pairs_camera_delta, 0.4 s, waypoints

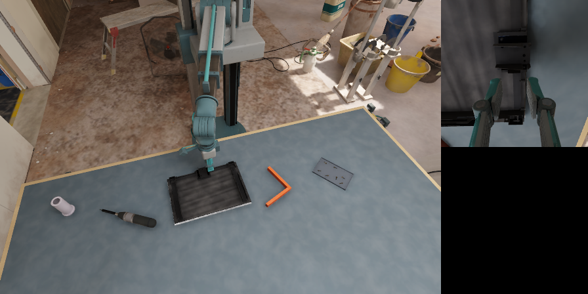R -48 71 995, 3 61 79, -29 -75 59, 31. Base. Camera 909, -3 -61 -79

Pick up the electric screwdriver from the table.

position x=-44 y=+10 z=-31 rotation rx=+0.8 ry=+16.7 rz=+22.4 grip=+8
